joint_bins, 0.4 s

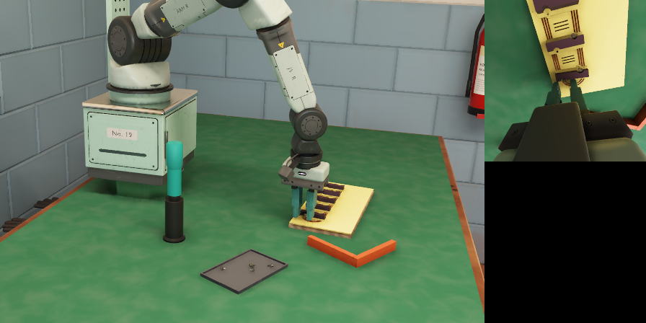R joints 34 59 24 109 -42 21 -61, 433 -121 32, 1 12 -99, 99 -16 -1, 21. Camera 577 -1385 552, -21 93 -31, 97 24 4

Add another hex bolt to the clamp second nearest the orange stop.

125 114 117 131 133 135 141 58
